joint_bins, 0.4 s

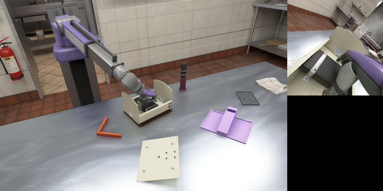R joints -20 76 229 39 -76 -94, 655 341 60, 0 0 -100, -25 97 0, 61, tips 15 -8 122, 16 101 119, 6 36 87, -9 32 78, -18 33 71. Torso joints 692. Base. Camera 1535 34 711, -80 26 -53, 34 94 -6

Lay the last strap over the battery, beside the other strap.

128 128 126 127 127 128 167 129 128 128 128 128 128 128 128 128 128 128 128 128 128 128 128 128 128 128
